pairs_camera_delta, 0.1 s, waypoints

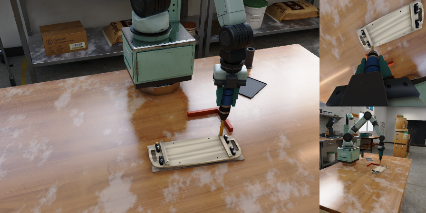R 214 -17 1050, 0 81 59, -100 -2 3, 36. Camera 1541, 0 -81 -59

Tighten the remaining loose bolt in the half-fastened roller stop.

position x=-1 y=+3 z=+2 rotation rx=-0.3 ry=+0.0 rz=+0.1 grip=-9
